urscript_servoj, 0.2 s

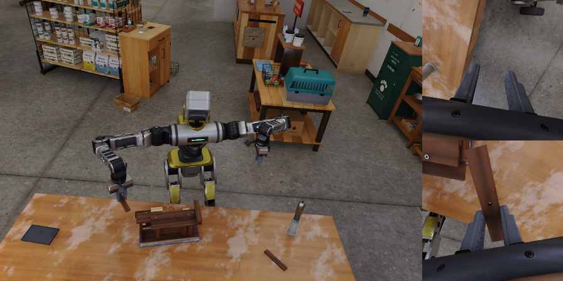R joints 93 81 -77 104 -86 106 2, 376 -424 215, 0 0 -100, 36 -93 0, 23. L joints 144 74 -112 124 -61 107 -48, 297 300 300, 0 0 -100, -99 17 0, 38. Torso joints 344. Base. Camera 1472 -316 1346, -78 23 -58, 22 97 8
servoj([1.6262, 1.4224, -1.3433, 1.8136, -1.4951, 1.8471, 0.0383]) # right
rq_move(202) # right
servoj([2.5121, 1.2872, -1.9481, 2.1622, -1.0574, 1.8658, -0.8417]) # left
rq_move(167) # left
set_torso([0.344])
set_base([0.000, 0.000, 0.0000])

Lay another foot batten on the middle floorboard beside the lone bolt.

servoj([1.6833, 1.2940, -1.3773, 1.8040, -1.4645, 1.8545, 0.2345]) # right
rq_move(255) # right
servoj([2.5101, 1.2800, -1.9310, 2.1486, -1.0464, 1.8787, -0.8416]) # left
set_torso([0.339])
set_base([0.000, 0.000, 0.0002])
